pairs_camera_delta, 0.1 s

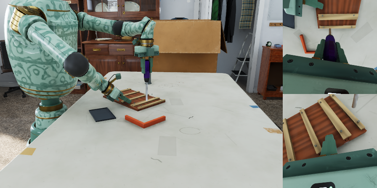R -68 37 1324, 74 47 47, 39 27 -88, 0. L 27 -115 1230, 1 95 30, 88 -15 44, 27. Base. Camera 458, -1 -95 -30

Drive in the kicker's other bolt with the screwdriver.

R: position x=-1 y=+7 z=+1 rotation rx=-0.4 ry=-0.2 rz=+1.0 | L: position x=-18 y=+5 z=-18 rotation rx=-0.1 ry=+0.0 rz=+0.2 grip=-27 | base forward=+0 left=+0 turn_left=+0.0
